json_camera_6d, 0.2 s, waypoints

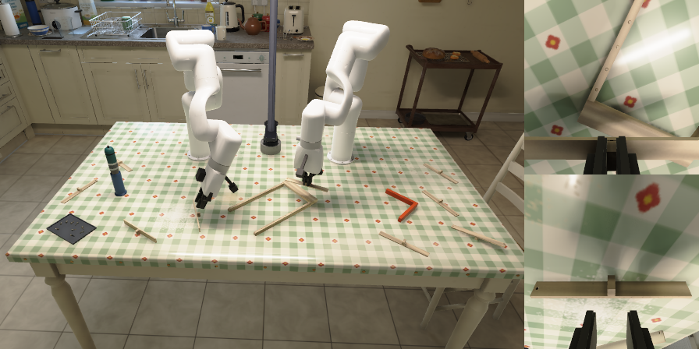R -219 92 1303, -44 80 40, 28 54 -79, 24. L 171 16 1357, 0 82 57, -90 -25 35, 7. Camera 891, 1 -82 -57
{"right": {"position": [-0.219, 0.092, 1.303], "rotation": [0.853, 0.240, 0.464, 0.277, 0.545, -0.791], "gripper": 0.024}, "left": {"position": [0.171, 0.016, 1.357], "rotation": [-0.430, 0.512, -0.743, -0.903, -0.248, 0.352], "gripper": 0.007}}

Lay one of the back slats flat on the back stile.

{"right": {"position": [-0.218, 0.093, 1.303], "rotation": [0.853, 0.240, 0.464, 0.277, 0.545, -0.791], "gripper": 0.024}, "left": {"position": [0.146, 0.007, 1.369], "rotation": [-0.655, 0.428, -0.623, -0.756, -0.374, 0.537], "gripper": 0.000}}
